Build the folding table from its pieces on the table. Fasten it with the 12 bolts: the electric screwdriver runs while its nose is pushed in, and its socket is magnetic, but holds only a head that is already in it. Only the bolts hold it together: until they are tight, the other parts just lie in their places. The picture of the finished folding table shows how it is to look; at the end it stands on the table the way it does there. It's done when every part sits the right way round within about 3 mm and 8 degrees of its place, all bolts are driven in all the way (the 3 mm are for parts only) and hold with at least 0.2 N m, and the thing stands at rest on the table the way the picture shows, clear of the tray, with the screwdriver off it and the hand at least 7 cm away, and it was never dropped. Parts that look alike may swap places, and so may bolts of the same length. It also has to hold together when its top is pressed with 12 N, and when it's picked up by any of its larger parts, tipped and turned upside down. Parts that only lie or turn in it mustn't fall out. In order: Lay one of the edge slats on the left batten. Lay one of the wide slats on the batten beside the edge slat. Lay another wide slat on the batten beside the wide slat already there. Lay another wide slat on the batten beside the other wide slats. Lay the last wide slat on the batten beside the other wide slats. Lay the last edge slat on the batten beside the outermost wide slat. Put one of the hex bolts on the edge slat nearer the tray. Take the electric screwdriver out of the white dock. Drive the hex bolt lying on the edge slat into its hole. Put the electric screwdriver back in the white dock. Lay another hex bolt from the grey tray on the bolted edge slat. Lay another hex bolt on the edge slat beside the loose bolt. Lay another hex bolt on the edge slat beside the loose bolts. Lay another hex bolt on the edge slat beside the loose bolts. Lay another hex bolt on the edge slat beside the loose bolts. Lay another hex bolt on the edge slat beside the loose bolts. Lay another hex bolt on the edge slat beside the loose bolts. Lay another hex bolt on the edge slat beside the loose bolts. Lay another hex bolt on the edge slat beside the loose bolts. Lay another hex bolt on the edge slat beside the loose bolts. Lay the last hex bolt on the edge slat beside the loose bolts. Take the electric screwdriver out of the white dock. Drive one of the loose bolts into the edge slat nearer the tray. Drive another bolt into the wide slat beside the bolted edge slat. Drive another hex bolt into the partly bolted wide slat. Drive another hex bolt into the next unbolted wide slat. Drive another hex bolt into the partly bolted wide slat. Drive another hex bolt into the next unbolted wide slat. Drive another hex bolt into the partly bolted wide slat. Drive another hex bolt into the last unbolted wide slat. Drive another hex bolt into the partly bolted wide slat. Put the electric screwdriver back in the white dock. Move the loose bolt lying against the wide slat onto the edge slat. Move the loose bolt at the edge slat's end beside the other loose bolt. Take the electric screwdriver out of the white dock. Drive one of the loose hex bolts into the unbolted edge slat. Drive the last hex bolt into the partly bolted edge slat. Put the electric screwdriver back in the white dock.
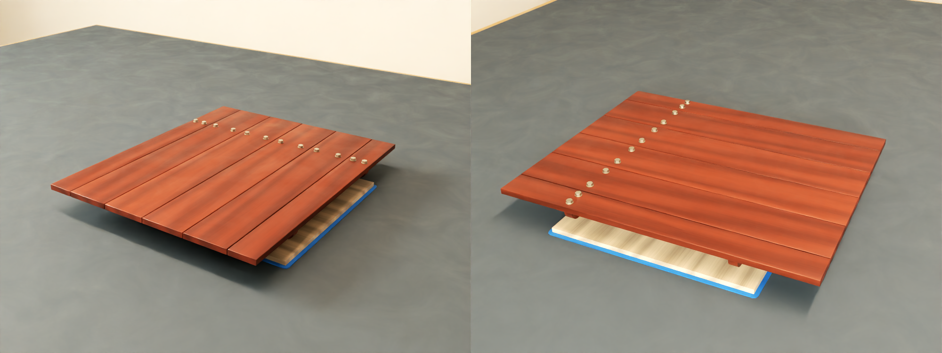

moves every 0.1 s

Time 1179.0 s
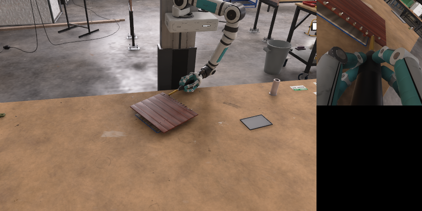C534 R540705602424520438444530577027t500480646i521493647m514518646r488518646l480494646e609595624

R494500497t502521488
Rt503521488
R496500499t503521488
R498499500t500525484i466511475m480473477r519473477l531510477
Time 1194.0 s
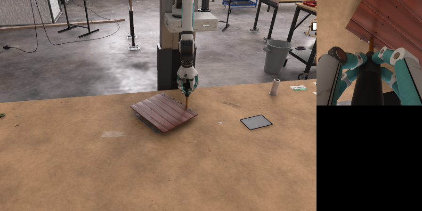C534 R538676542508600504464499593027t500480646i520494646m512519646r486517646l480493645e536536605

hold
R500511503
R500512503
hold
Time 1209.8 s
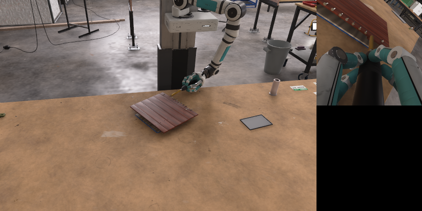C534 R545704600424521438445530578027t500480646i517488646m516516646r491520646l479498645e611592626

R515497512t499524485
R511498508t499524485
R504499504500500500500t499524485
R499499501t499524485
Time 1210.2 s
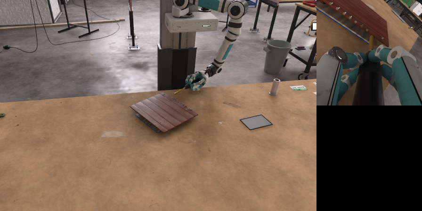C534 R550703603424521438445530578027t500480646i517488646m516516646r491520646l479498645e615591631

Rt499524485l533504476
Rt499524485
Rt499524485
Rt499524485
Rt499524485
Rt499524485
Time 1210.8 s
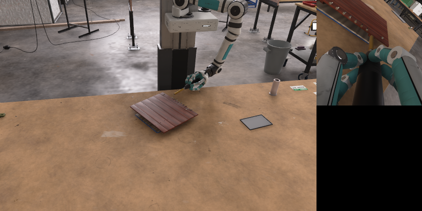C534 R549703603424521438445530578027t500480646i517488646m516516646r491520646l479498645e615591631

Rt499524485
Rt499524485l533505476
Rt499524485
Rt499524485i471518478
Rt499524485
Rt499524485
Rt499524485
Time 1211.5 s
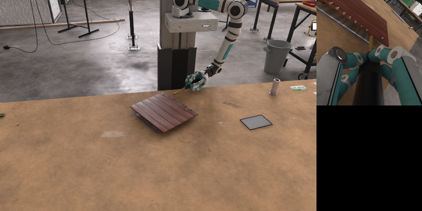C534 R549703603424521438445530578027t500480646i518488646m516516646r491520646l479498645e615591631

Rt499524485
Rt499524485
Rt499524485i471517478
Rt499524485
Rt499524485
Rt499524485
Rt499524485r517470476
R499498500t499524485
R498494497501500498500t499524485
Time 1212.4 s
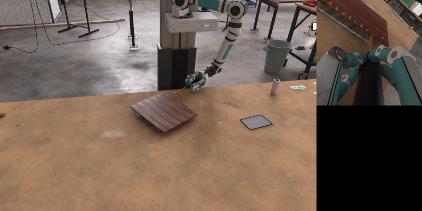C534 R549703603424521438445530578027t500480646i518488646m516516646r491520646l479498645e615591631

R498489493504500496500t499524485
R497481486507500492500t499524485
R496474481509500488500t499524485
R495469478511500486500t499524485
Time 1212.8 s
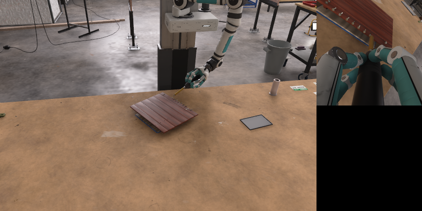C534 R549695596428538442449529581027t500480646i518488646m516516646r491520646l479498645e609575624

R496468477512500486500t499524485
R496467476511501485500t499523485
R496467476510501484500t499523485
R495468475507504482500t499523485
